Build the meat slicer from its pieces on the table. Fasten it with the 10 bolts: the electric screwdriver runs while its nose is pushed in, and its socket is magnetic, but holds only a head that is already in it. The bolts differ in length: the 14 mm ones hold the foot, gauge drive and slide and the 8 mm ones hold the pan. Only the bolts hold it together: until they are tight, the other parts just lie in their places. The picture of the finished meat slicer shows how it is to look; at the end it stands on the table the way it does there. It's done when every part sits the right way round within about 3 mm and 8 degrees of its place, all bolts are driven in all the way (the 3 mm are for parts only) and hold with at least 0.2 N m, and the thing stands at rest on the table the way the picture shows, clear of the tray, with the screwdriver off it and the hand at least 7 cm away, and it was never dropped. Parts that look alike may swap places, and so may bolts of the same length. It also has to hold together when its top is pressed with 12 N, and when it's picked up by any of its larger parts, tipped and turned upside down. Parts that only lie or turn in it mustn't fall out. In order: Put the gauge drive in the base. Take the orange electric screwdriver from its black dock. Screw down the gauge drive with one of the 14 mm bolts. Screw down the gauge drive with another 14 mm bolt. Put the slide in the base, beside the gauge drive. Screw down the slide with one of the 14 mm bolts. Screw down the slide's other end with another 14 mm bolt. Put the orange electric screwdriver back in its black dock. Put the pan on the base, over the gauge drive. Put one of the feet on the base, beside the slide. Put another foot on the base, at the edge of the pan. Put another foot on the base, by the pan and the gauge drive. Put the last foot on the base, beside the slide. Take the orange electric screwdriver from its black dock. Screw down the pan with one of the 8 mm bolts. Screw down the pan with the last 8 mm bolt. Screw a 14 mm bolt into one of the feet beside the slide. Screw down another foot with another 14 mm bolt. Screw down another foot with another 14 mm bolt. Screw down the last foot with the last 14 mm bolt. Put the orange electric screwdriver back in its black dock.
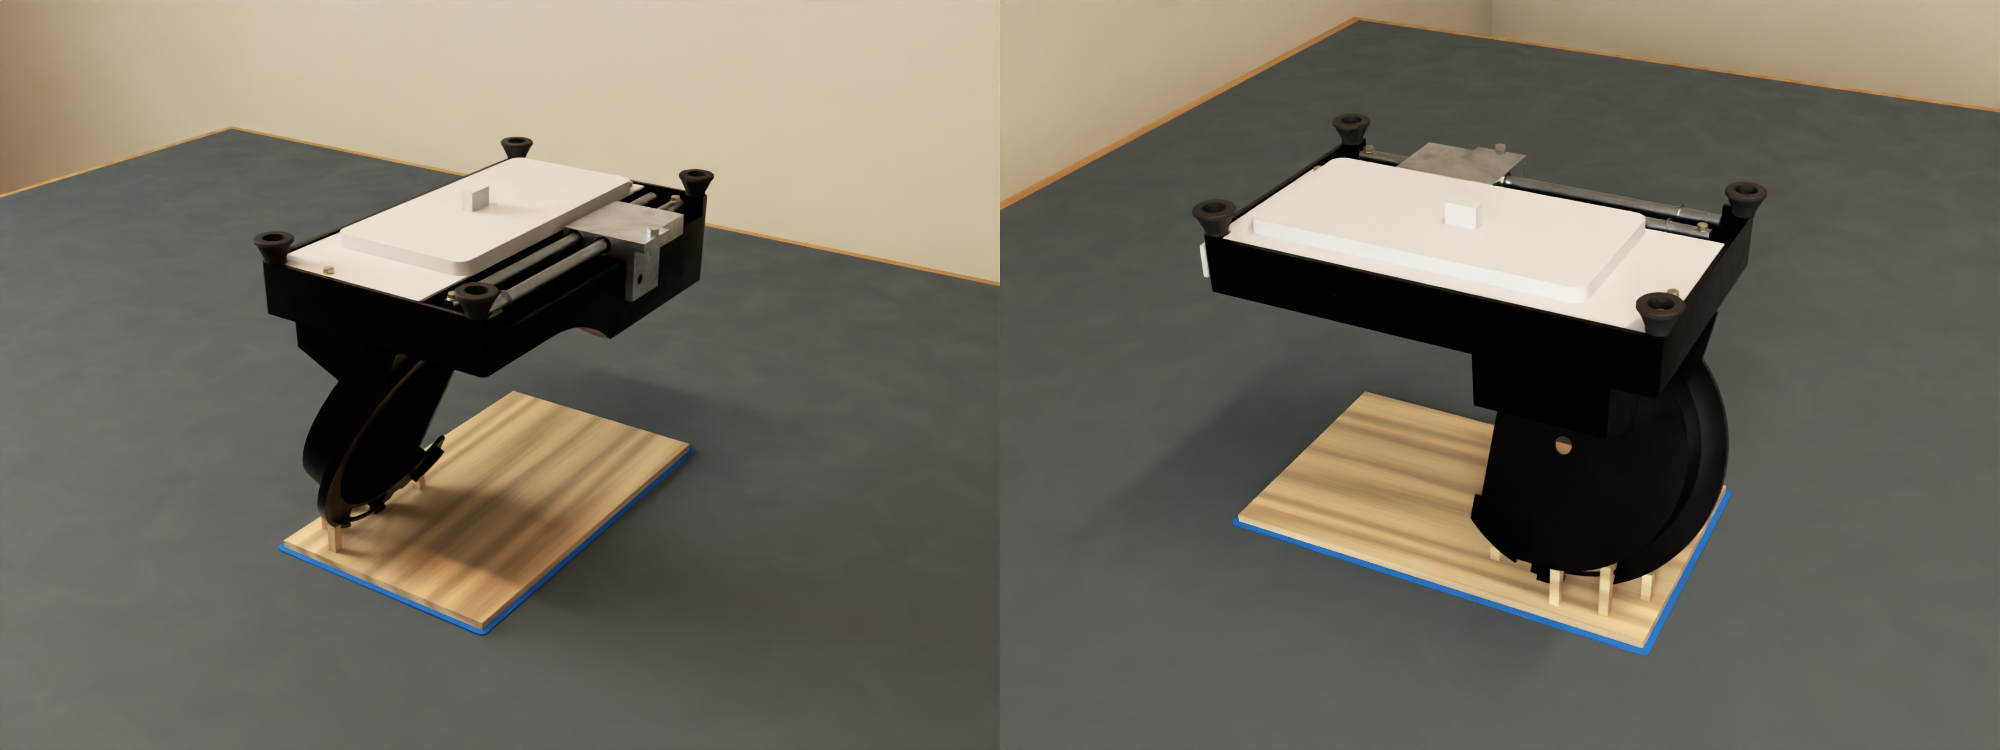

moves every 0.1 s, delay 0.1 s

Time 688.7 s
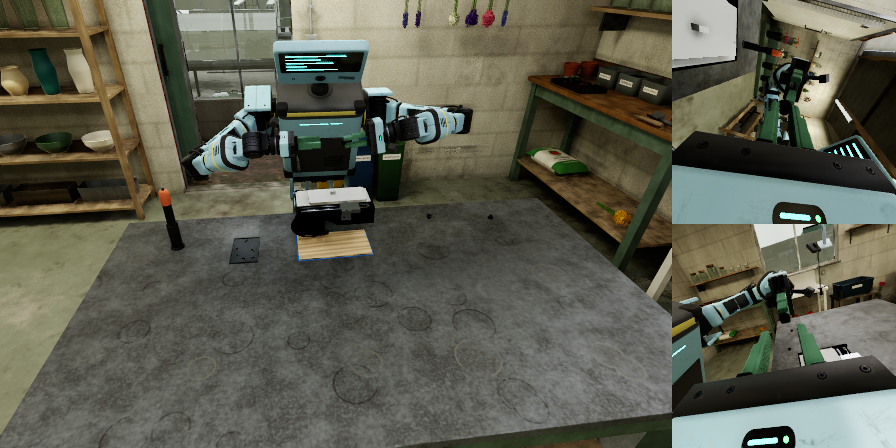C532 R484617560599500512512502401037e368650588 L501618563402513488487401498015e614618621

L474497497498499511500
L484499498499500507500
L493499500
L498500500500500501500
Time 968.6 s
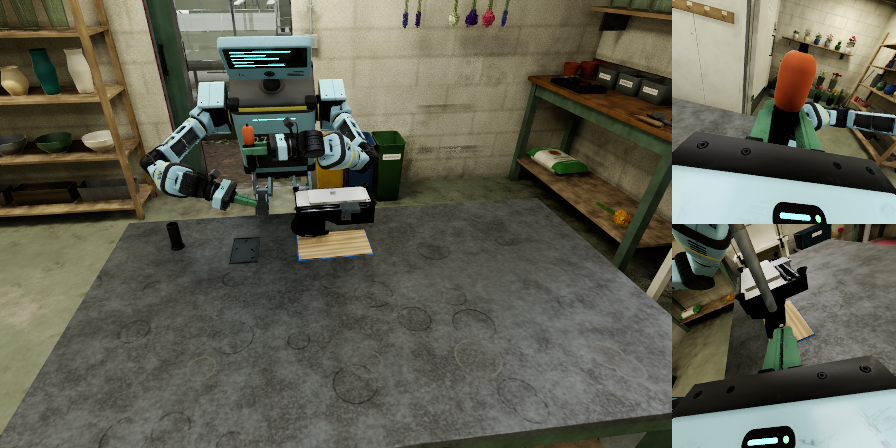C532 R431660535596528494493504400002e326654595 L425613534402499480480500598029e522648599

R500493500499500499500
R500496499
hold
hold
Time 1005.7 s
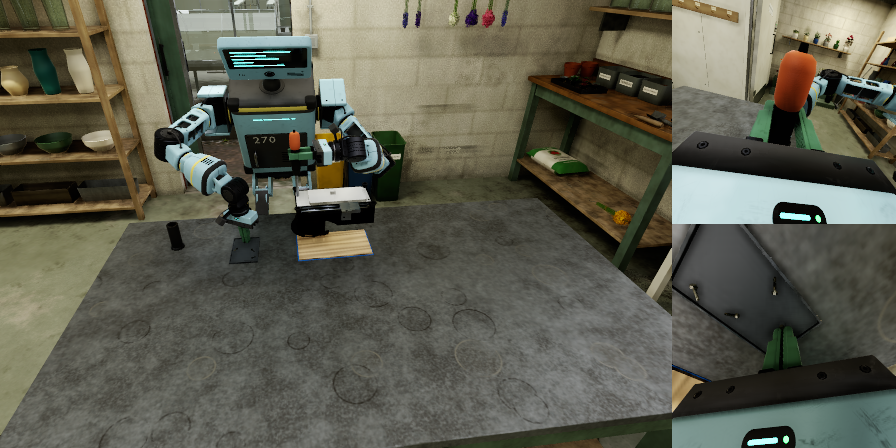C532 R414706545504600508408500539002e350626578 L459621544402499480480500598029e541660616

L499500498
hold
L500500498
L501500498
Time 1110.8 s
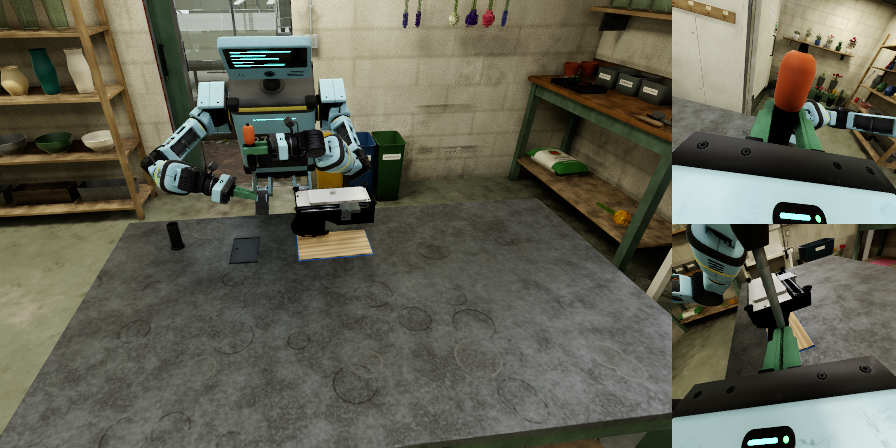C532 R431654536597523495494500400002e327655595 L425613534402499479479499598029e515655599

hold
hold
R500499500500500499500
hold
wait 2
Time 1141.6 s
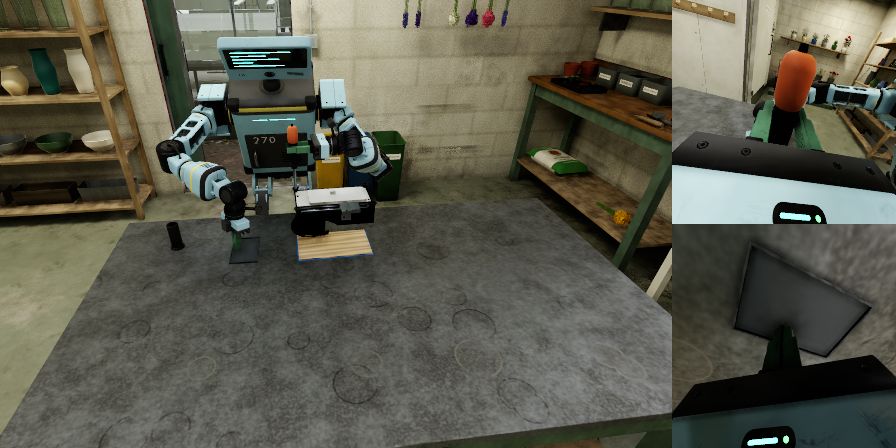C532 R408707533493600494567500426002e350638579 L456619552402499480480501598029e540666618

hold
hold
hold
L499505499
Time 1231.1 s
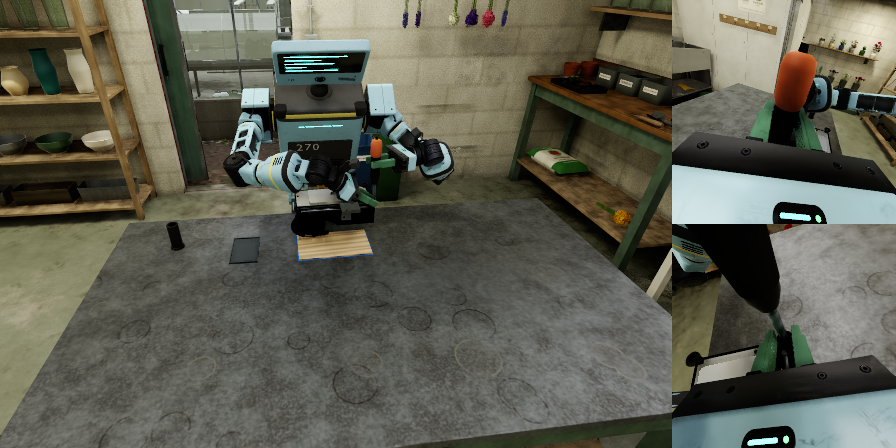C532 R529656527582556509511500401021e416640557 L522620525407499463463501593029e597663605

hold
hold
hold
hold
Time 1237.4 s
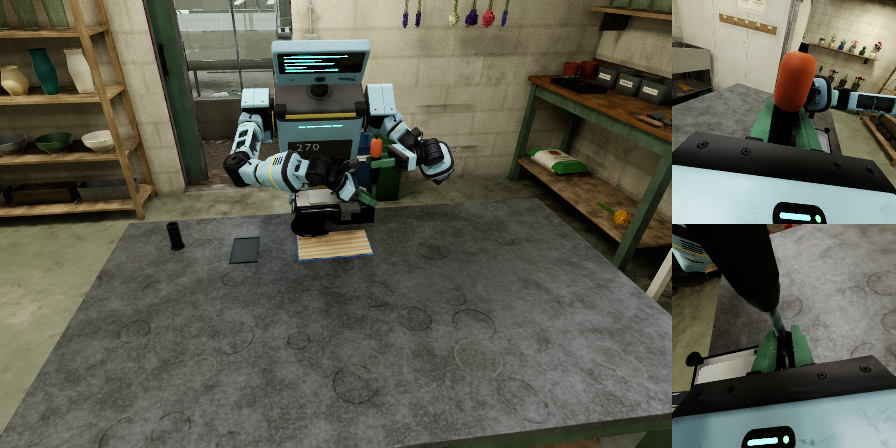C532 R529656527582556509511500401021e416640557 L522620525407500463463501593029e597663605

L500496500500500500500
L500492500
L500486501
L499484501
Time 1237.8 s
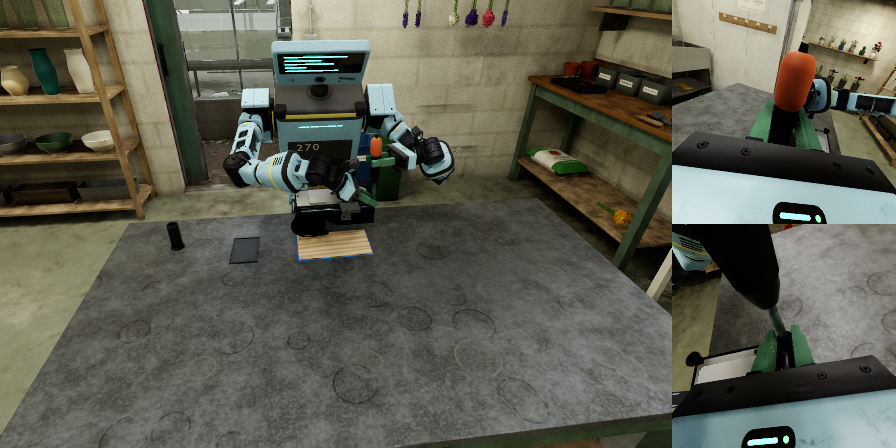C532 R529656527582556509511500401021e415640557 L522617525407500463463501593029e598661604

L499486500
L500488500
L500491501
L500495501
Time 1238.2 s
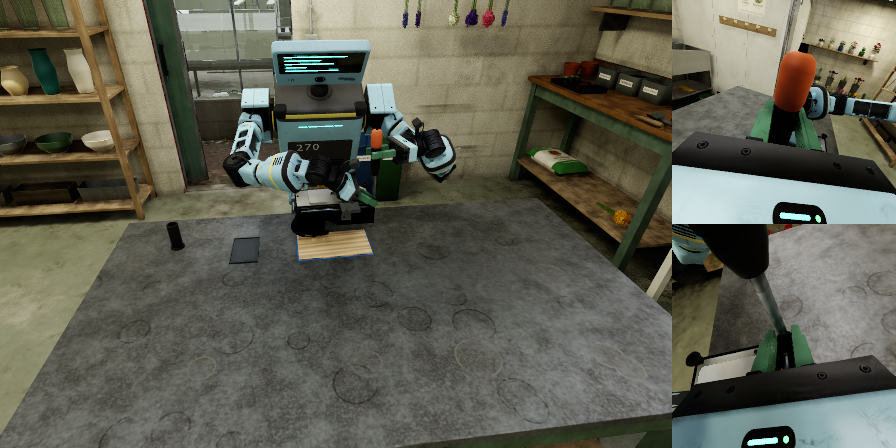C532 R529656527582556509511500401021e415640557 L522612525407500463463501593029e598658602

R500499501500500500506
hold
R500499501500500500514
hold
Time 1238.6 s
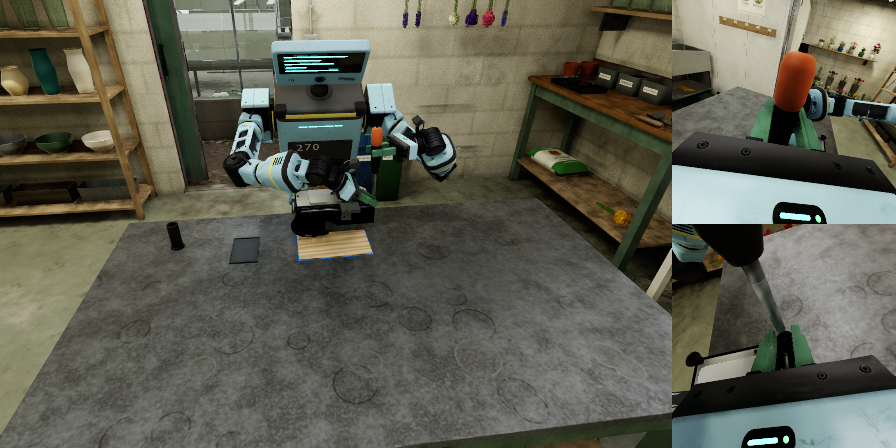C532 R529656527582556509511500401022e415640557 L522611525407500463463501593029e598658602

R499499499
R496498498500501500500
R493495498
R490491499
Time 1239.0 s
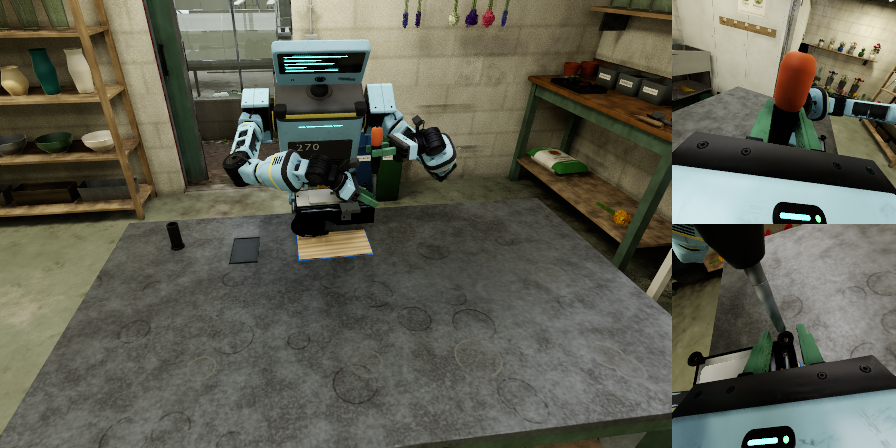C532 R528655527582556509510500401035e415639556 L522611525407500463463501593029e598658602

R488488500
R486486499
R487487498
R490490498
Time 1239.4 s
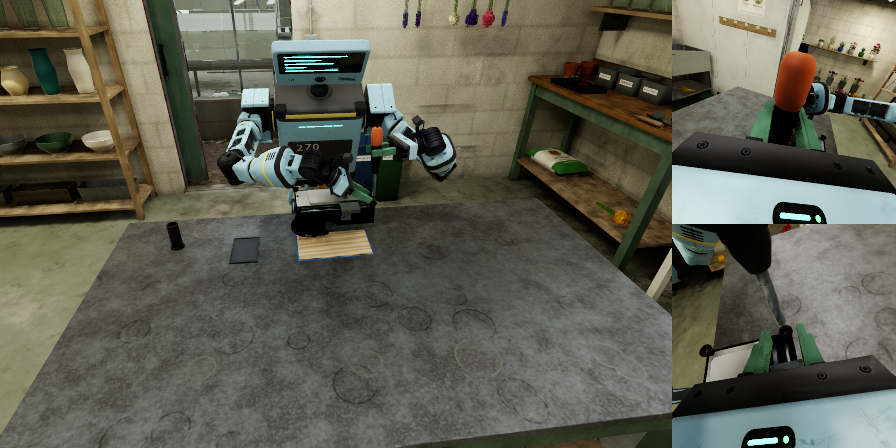C532 R523650527582556508510500400035e410637556 L522611525407500463463501593029e598658602

R493494499 L500499500
R496497500
hold
R500499500
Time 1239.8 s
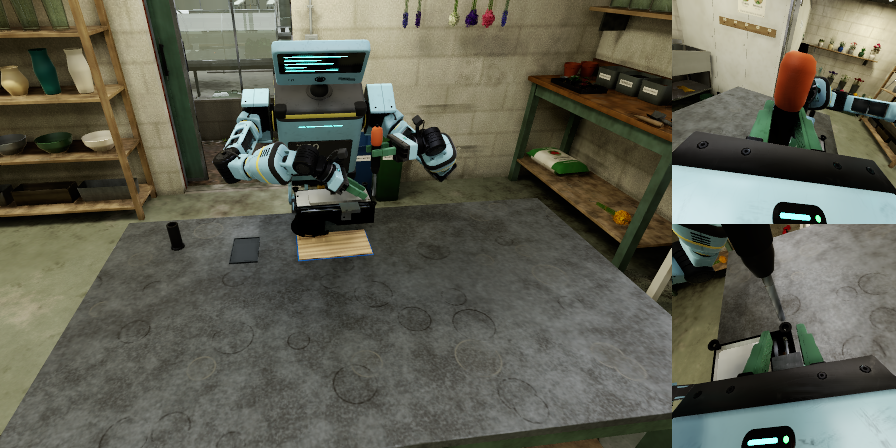C532 R519647526582556508510500401035e408636556 L522611525407500463463501593029e598658602

hold
hold
hold
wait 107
R500496500 L500494501
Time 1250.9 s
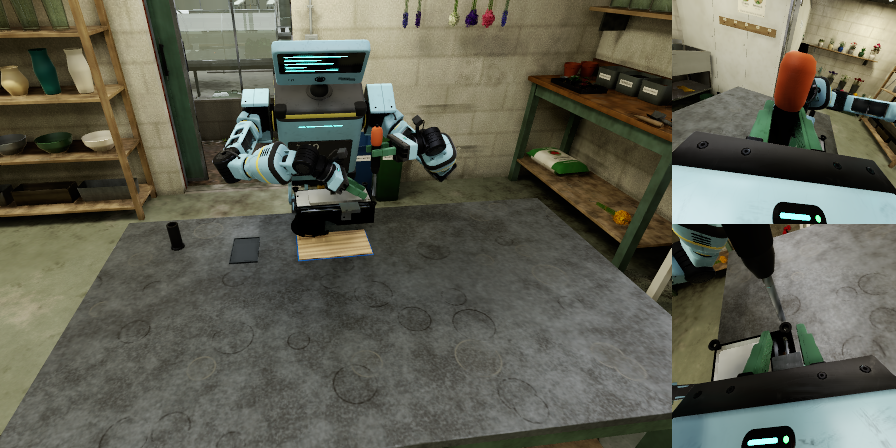C532 R519647526582556508510500401035e408636556 L522611525407500463463501593029e598658602

R500490499 L500488501
R500483500 L500477501
R500480501 L500466501
R500482501 L500456501
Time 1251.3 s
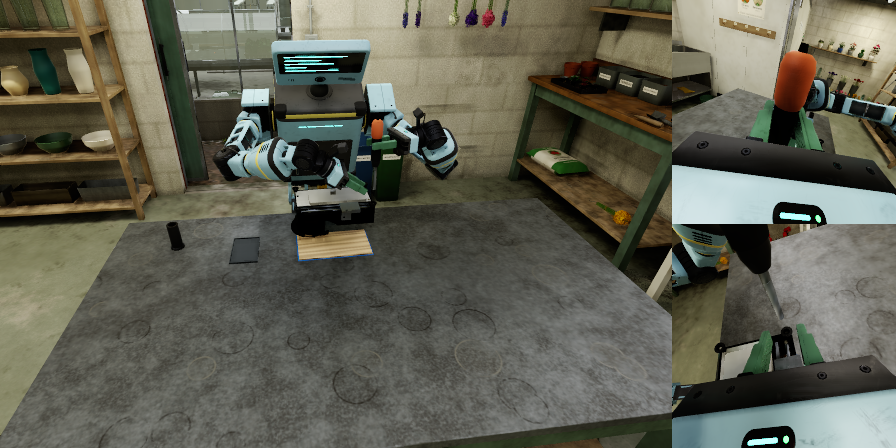C532 R519642526582556508510500401035e408634556 L522604526407500463463501593029e598655600

R500487500 L499452499
R500493500 L499449499
L500449499
L500453500
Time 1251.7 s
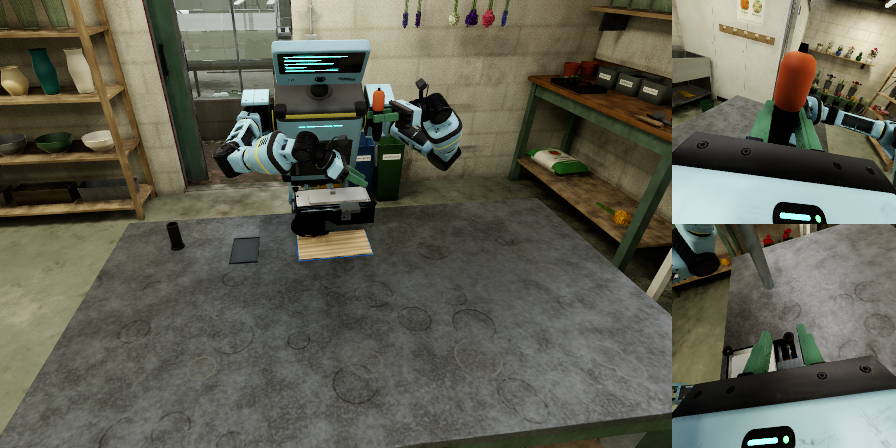C532 R519637526582556508510500401035e409630555 L521582525407500463463501593029e597641592

L501460500
L501470500
L501481501
L501491501
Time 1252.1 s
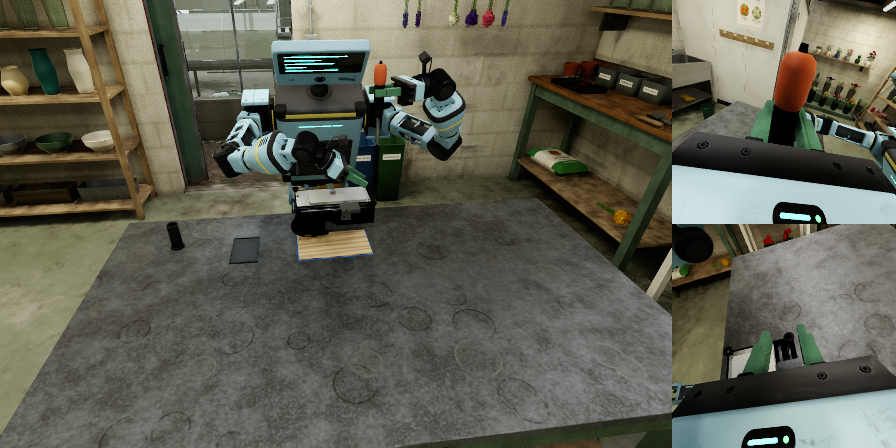C532 R519637526582556508510500401035e409630555 L522567525407500463463501593029e594629587

hold
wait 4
B500499500
B500497500
B500494500
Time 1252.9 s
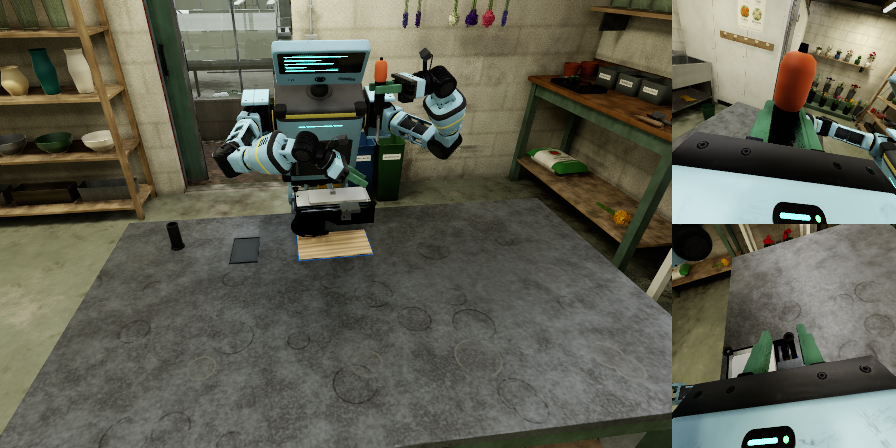C532 R519637526582556508510500401035e409630555 L522566525407499463463501593029e594628587

B500490500
B500487500
B500485500
B500483500
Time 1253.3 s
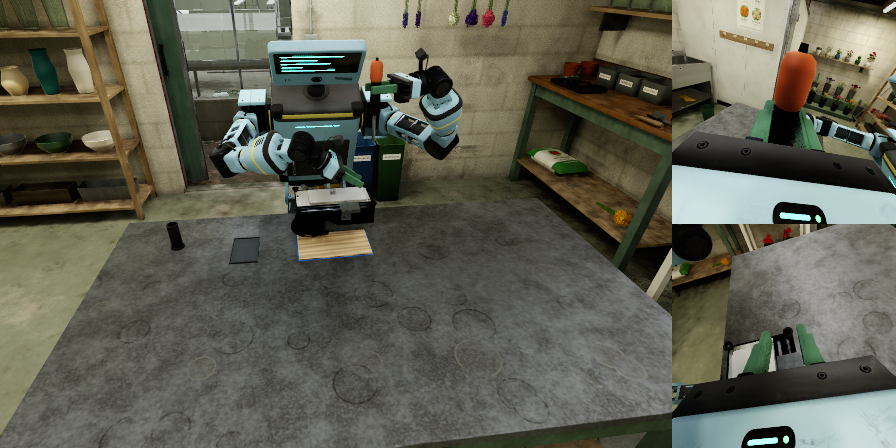C532 R516637526582556508510500401035e405630555 L518566525407499463463501593029e590628587

B500480500
B501477501
R499499500 B501475501
B500473500
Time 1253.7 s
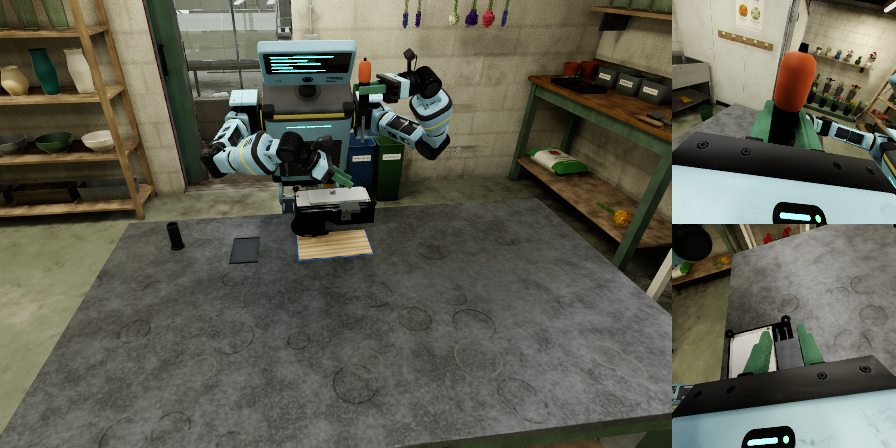C532 R507637525582556508510500401035e396630554 L509566524407499463463501593029e582628586

B500471500
L499499501 B500470500
B500468500
B501466500
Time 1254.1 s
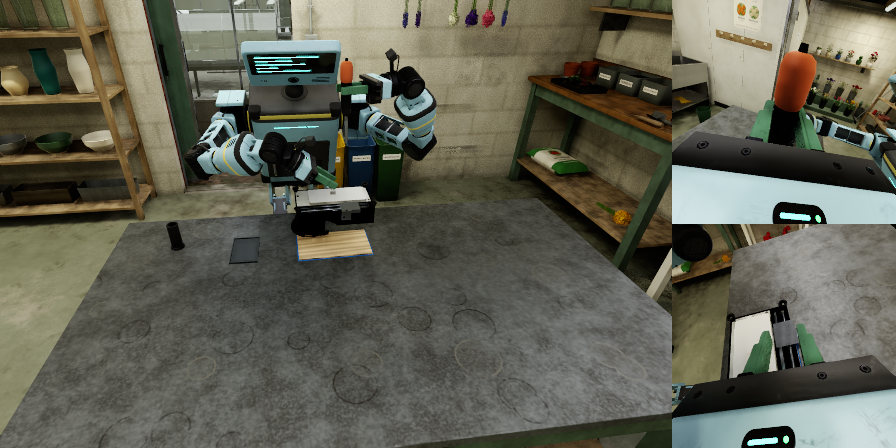C532 R495637523582556508510500401035e384630552 L497566523407499463463501593029e569628584

B501464501
B500464501
B500463500
B500462500
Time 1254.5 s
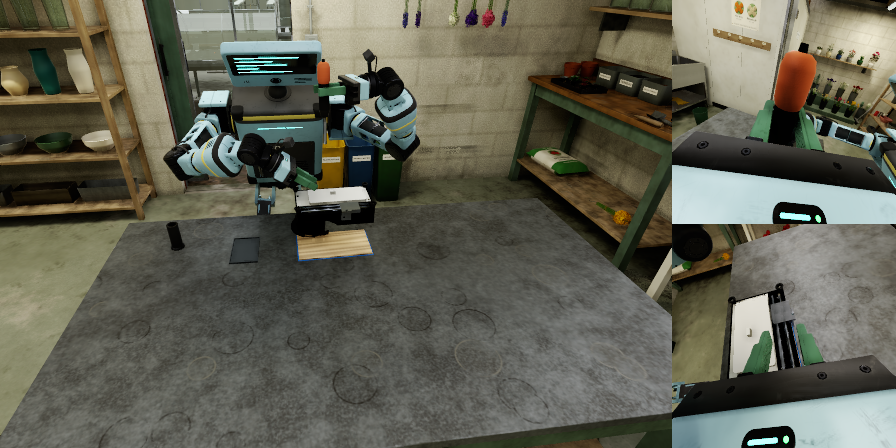C532 R479637521582556509510500401035e369630550 L481566520407500463463501593029e554628582

B501461500
B501461501
B500461501
B500461500
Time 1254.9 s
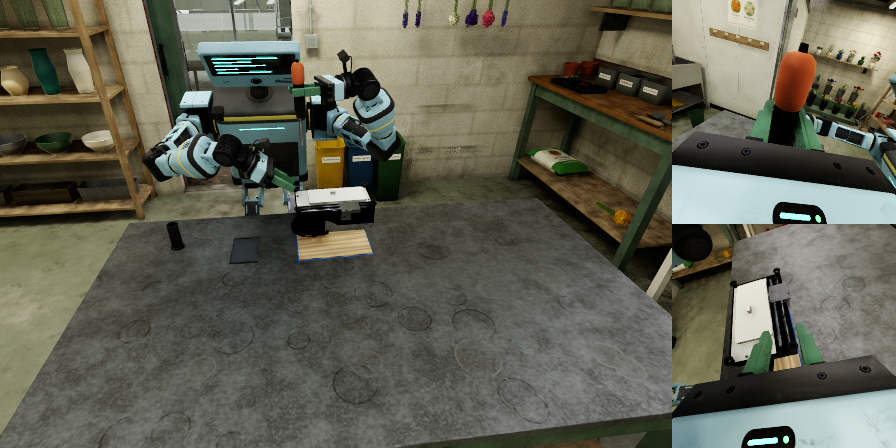C532 R462637519582556509510500401035e352630548 L464566518407500463463501593029e537628580

B500462500
B501462500
B501463501
B500465501
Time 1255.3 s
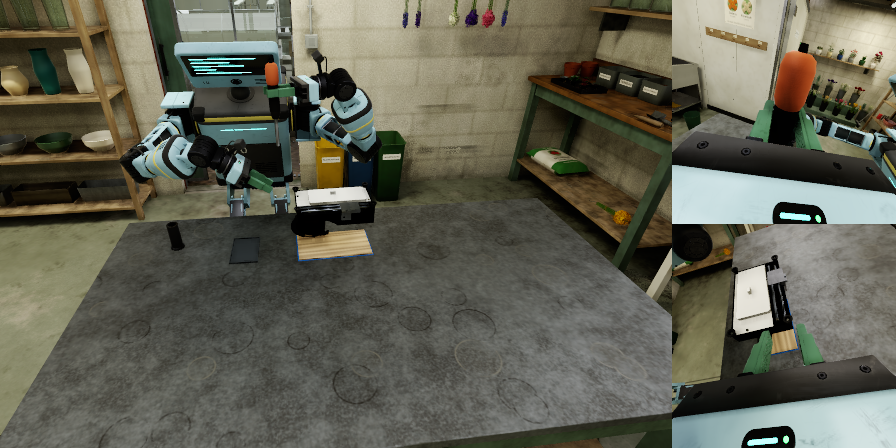C532 R445637517582556509511500401035e335630546 L447566517407499463463501593029e520628578

B500465500
B500466500
B501468500
B501470500
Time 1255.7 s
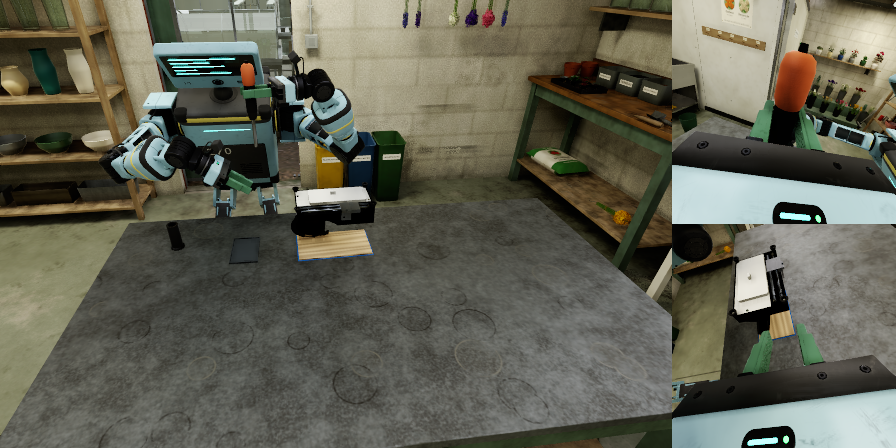C532 R430637516582556509511500401035e319630544 L432566515407500462462501593029e504628577

B500472500
B500474501
L500499501 B500476501
B500479500
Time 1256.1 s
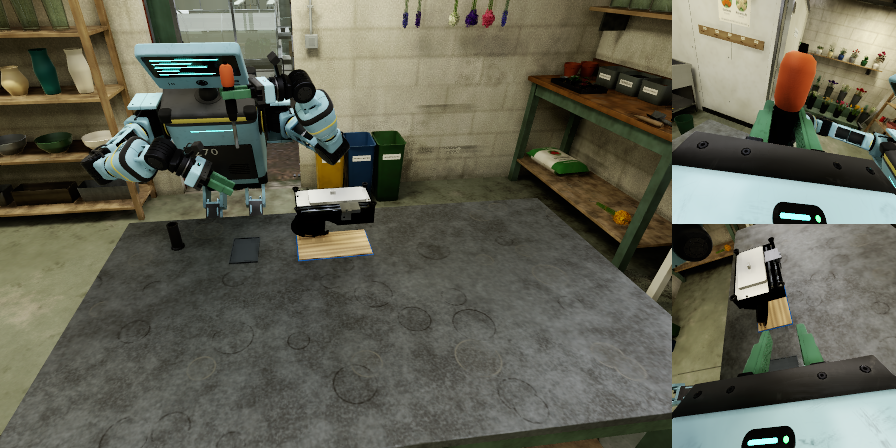C532 R418637514582556509511500401035e307630542 L420566513407500462462501593029e492628575

B500481500
B500484500
B500486500
B501489500
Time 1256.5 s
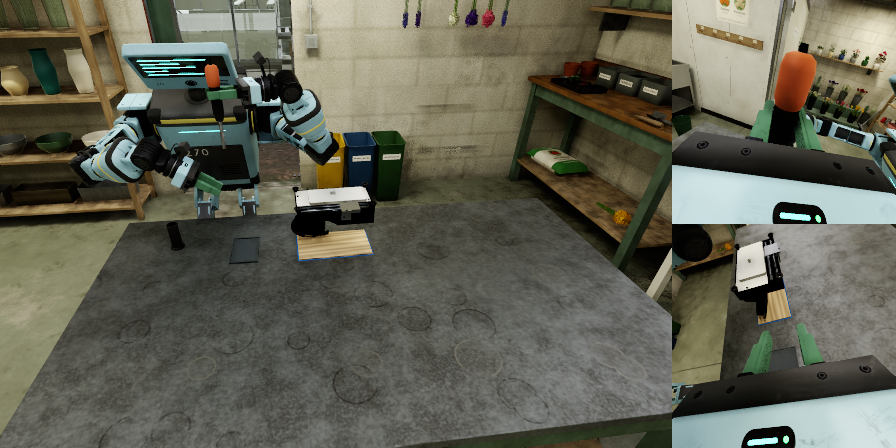C532 R409637513582556509511500401035e299630541 L411566512407500462462501593029e483628574

B501491500
B500494500
hold
hold
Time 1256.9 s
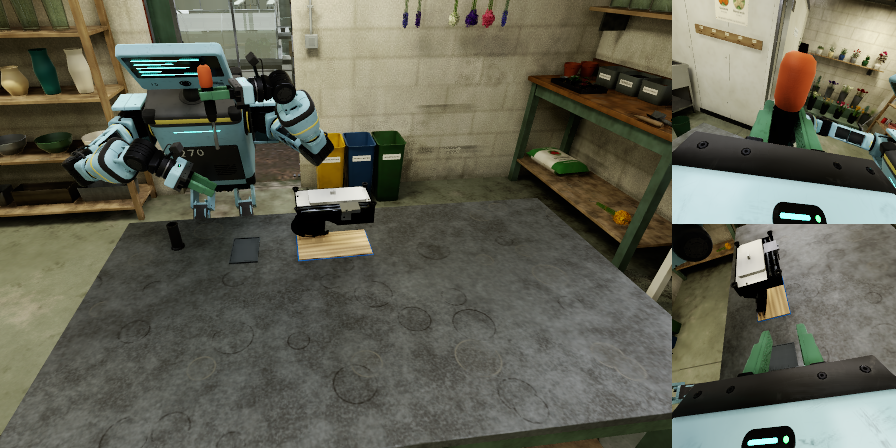C532 R405637512582556509511500401035e294630540 L407566511407500462462501593029e479628573

hold
hold
hold
hold
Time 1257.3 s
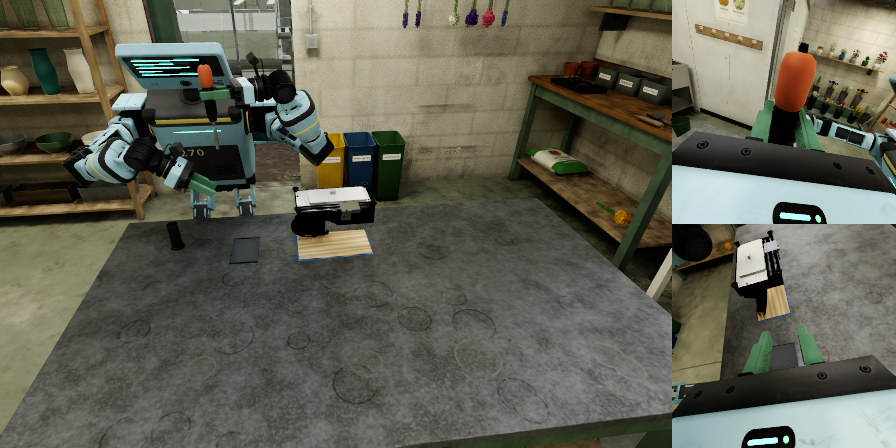C532 R405637512582556509511500401035e295630540 L408566511407500462462501593029e479628574

hold
hold
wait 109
Le505495504
Le512489509
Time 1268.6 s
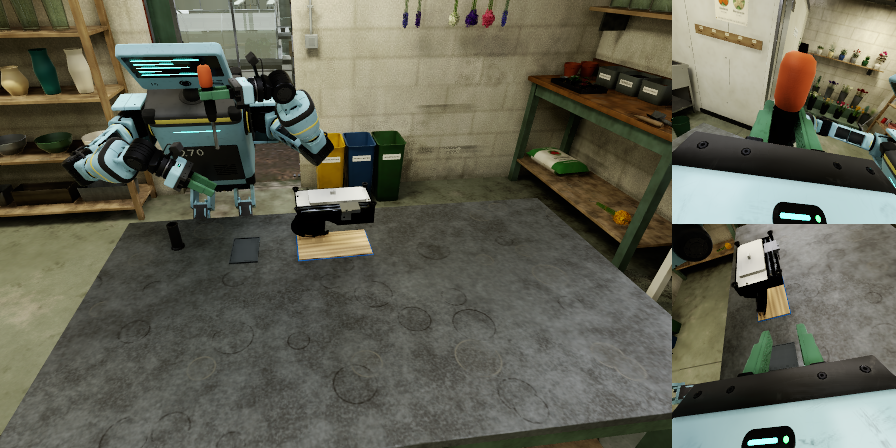C532 R405637512582556509511500401035e294630540 L407566511407500462462501593029e479628574

Le514485512
Le514484513
Le513483513
Le511485512
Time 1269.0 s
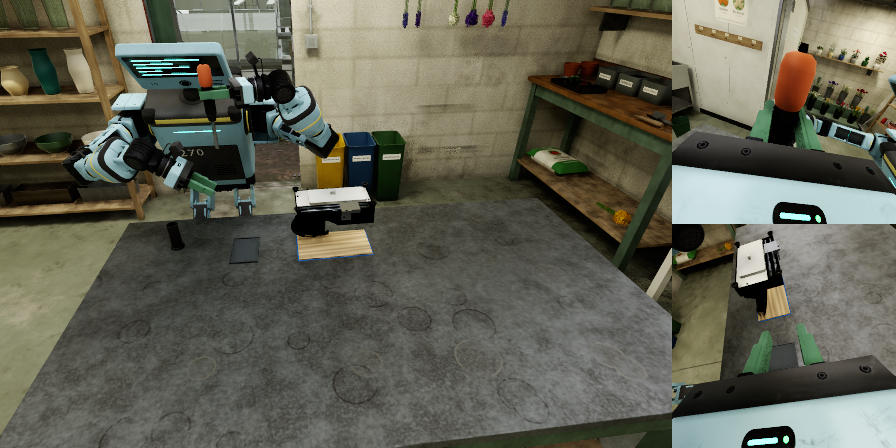C532 R405637512582556509511500401035e295631540 L407566511407500462462501593029e486620580

Le510483512
Le508484511
Le506486510
Re500501500
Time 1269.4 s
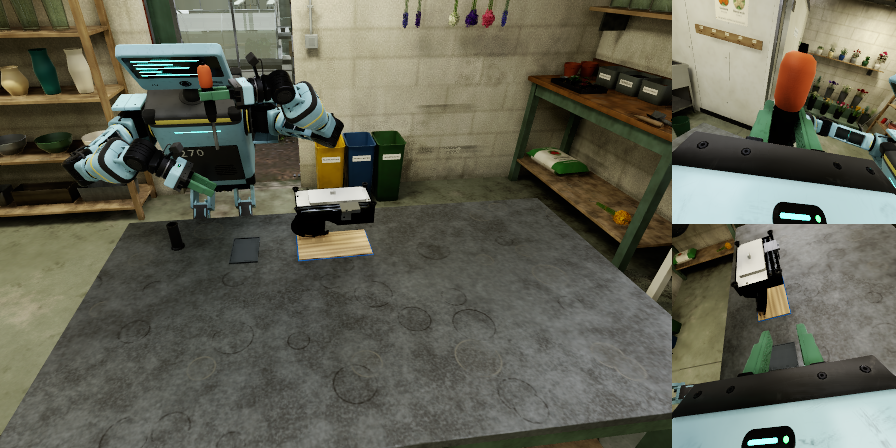C532 R405636512582556509511500401035e294629541 L407565511407499462462501593029e490613584

Le502498501
hold
hold
hold
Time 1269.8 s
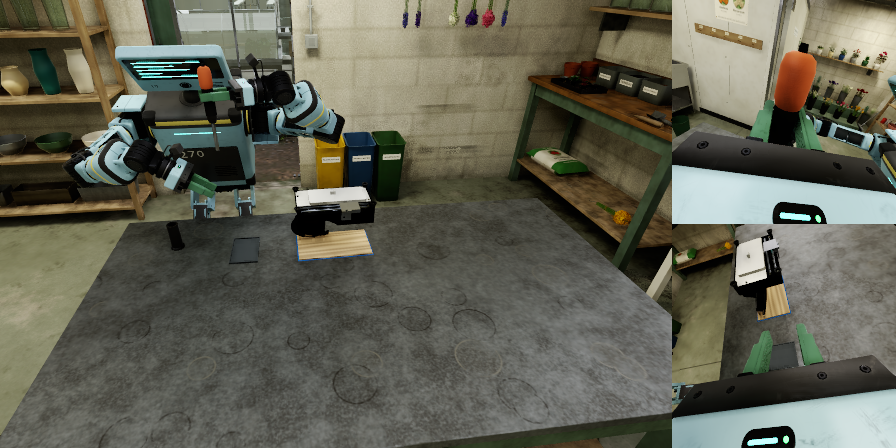C532 R405637512582556509511500401035e295632540 L407566511407500462462501593029e490613585

hold
hold
hold
hold
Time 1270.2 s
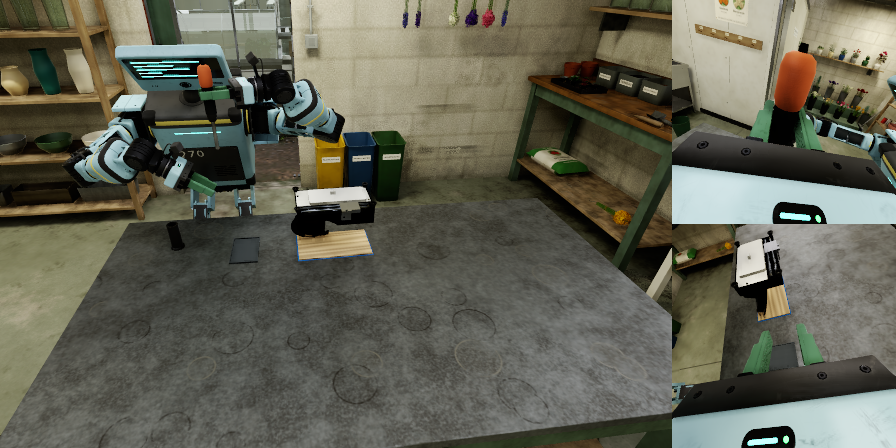C532 R405637512582556509511500401035e295631540 L407566511407500462462501593029e490612585

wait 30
L496499502
L491499504
L482499508
L472499512500501500500
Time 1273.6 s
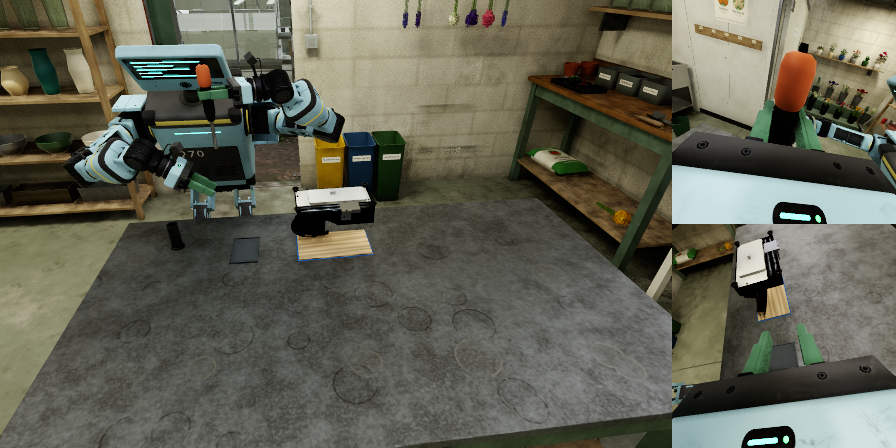C532 R405637512582556509511500401035e295631540 L405566512407499462462501593029e490612584

L463500516
L456501518500501500500
L454500519500501500500
L454499520500501500500
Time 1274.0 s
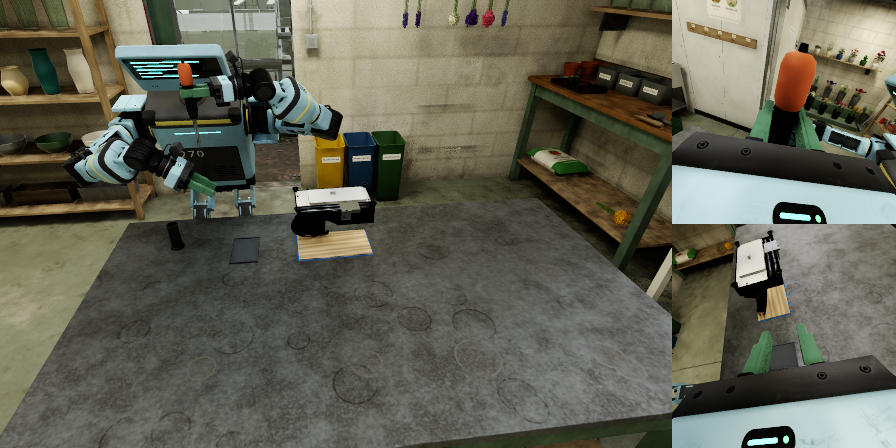C532 R405637512582556509511500401035e295631540 L390566519407499463463501593029e488609583

L456500520500501500500
L457502518500501500500e487473497
L461507516500501500500
L468514514500501500500
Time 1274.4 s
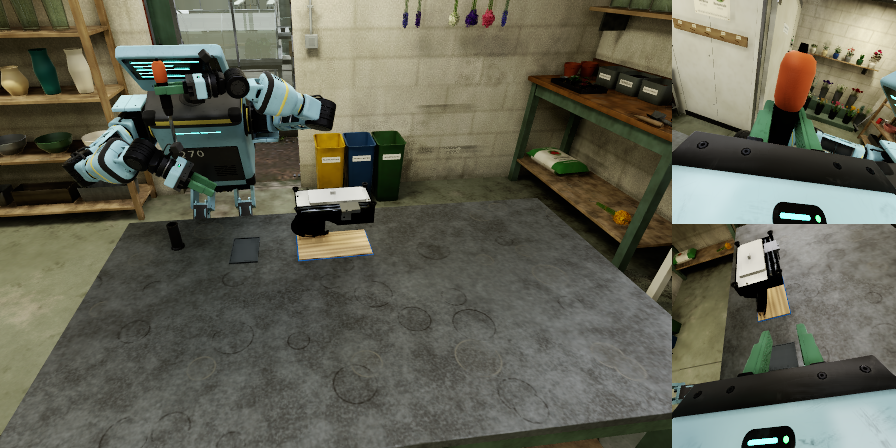C532 R405637512582556509511500401035e295631540 L370566527406499465465501594029e483599581

L477523511500501500500
L484533507500501500500
L489540504
L492544503500501500500
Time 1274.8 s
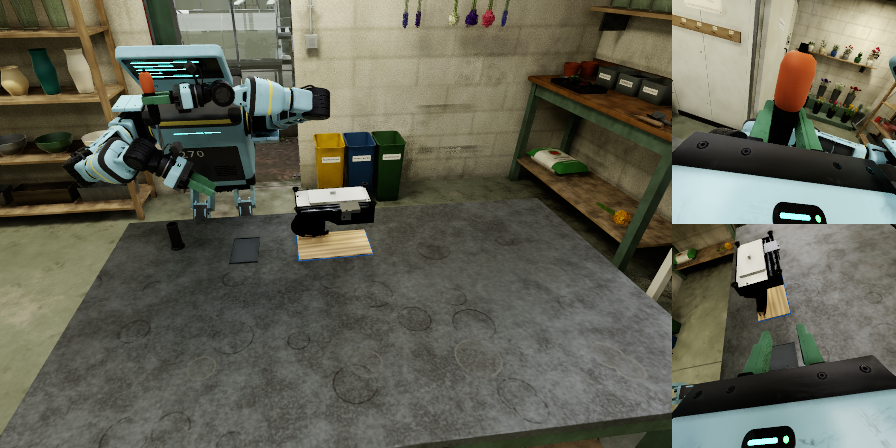C532 R405637512582556509511500401035e295631540 L359577532406499466466501594029e480592581

L493545503
L493545502501501499500
L492545503501501499500
L492546503500501500500
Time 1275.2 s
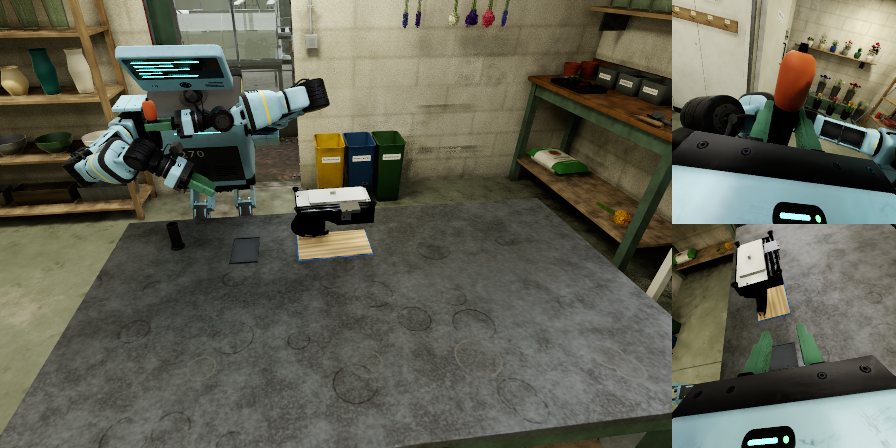C532 R405637512582556509511500401035e295631540 L355597533405500468468500595029e477586582

L492546505500501500500
L493545505e490514483
L493545504500501500500e489517483
L492545503
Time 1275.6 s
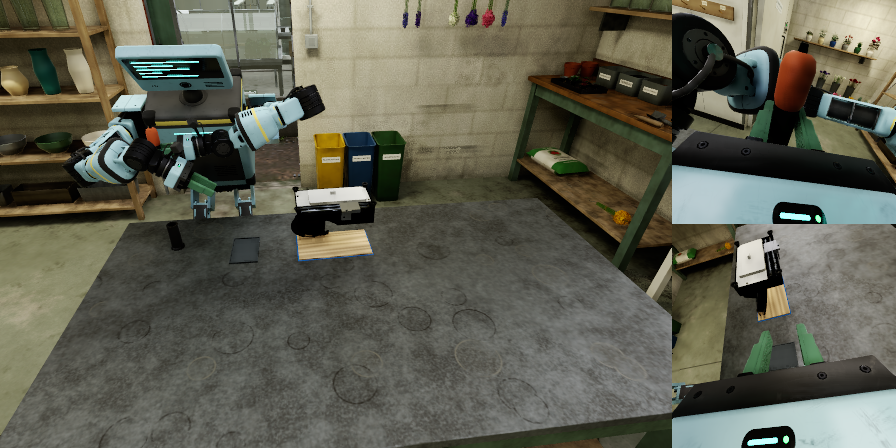C532 R405637512582556509511500401035e295631540 L352617535405500469469500595029e472590576

L492543502501501500500e489524483
L493534502500501500500
L495527502
L498517501e495510494
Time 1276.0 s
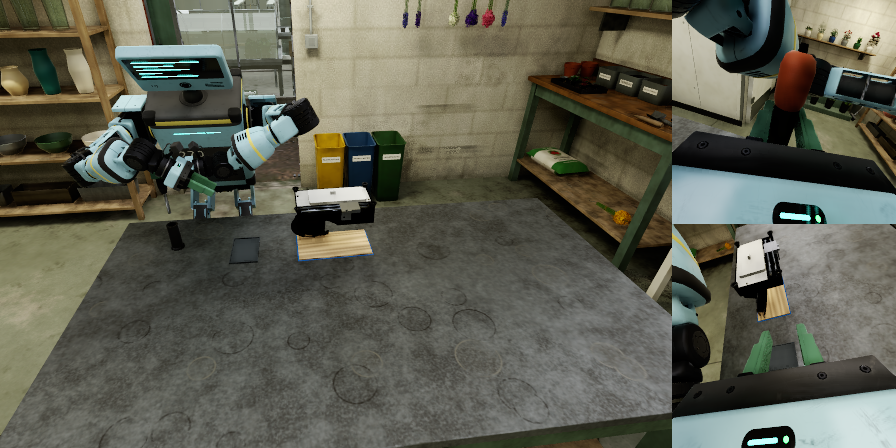C532 R405637512582556509511500401035e295631540 L349636536404500470470500596029e467600569

L499509500
L500502500
hold
hold
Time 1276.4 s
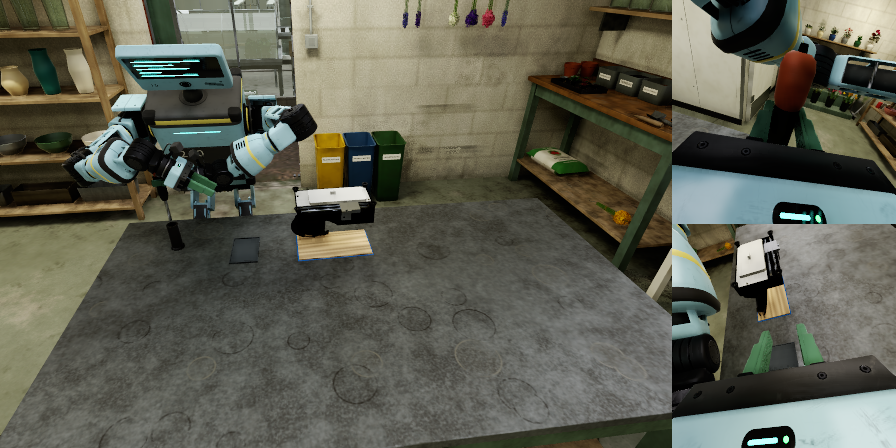C532 R405637512582556509511500401035e295631540 L348641536404500471471500596029e466603567

L500499500
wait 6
R498500499500501501500
R494500497501502502500
R487500494503504504500
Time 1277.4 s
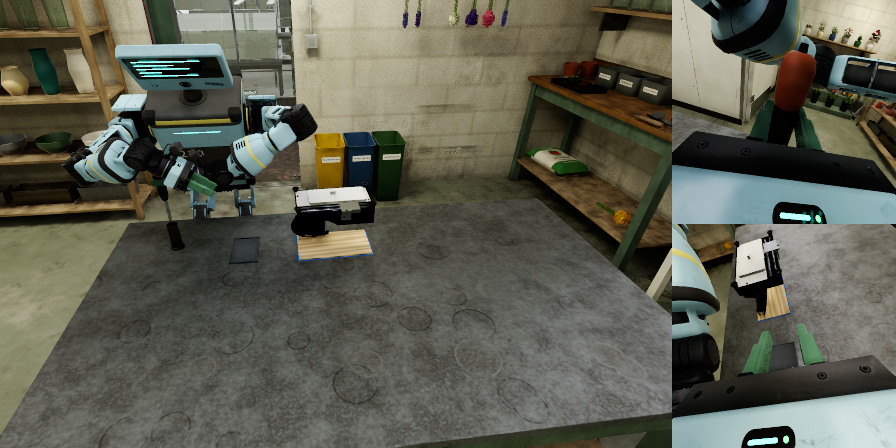C532 R405637512582557509510500401035e294631540 L348641536404500471471500596029e466603567

R479501491504506506500
R472501488505508507500
R468500485506510509500
R466501484507511510500
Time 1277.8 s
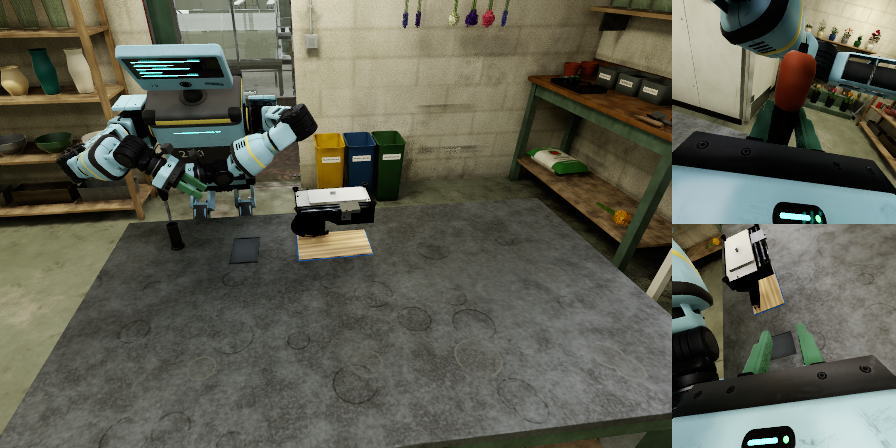C532 R396637508578562505501506400035e289628541 L348641536404500471471500596029e466603567

R465501484507511510500
R465501484506512510500
R464499484505513510500
R464500483505513509500
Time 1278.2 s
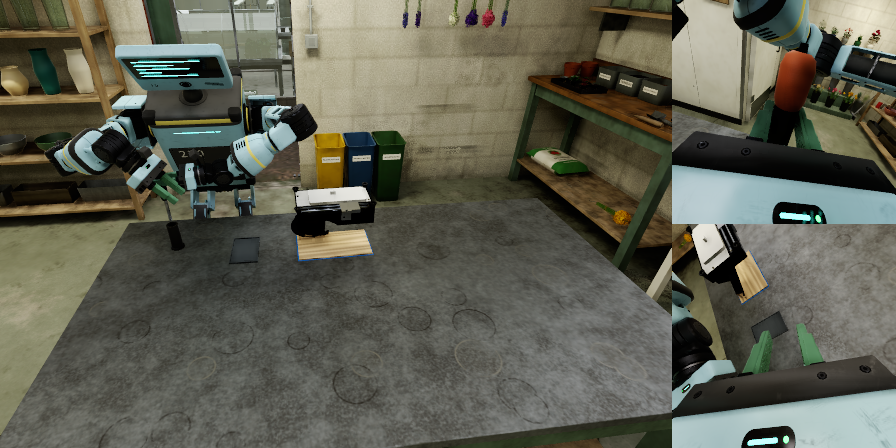C532 R381637501568573499482515403035e282622542 L348641536404500471471500596029e466603567

R464500483505513509500
R464501483505512509500
R464500483504513509500
R464501484504514509500
